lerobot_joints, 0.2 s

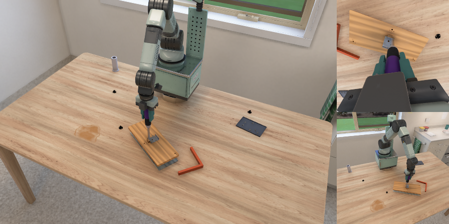R joints -13 36 -1 104 2 40 12, 470 68 209, 0 1 -100, -3 -100 -1, 31. Camera 1369 608 1160, -68 -32 -66, -44 90 1
{"j1.pos": -12.7, "j2.pos": 35.5, "j3.pos": -1.3, "j4.pos": 104.3, "j5.pos": 1.7, "j6.pos": 40.3, "j7.pos": 11.8, "grip.pos": 33}

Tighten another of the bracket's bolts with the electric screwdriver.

{"j1.pos": -13.0, "j2.pos": 36.0, "j3.pos": -1.6, "j4.pos": 104.6, "j5.pos": 1.5, "j6.pos": 39.4, "j7.pos": 12.2, "grip.pos": 0}
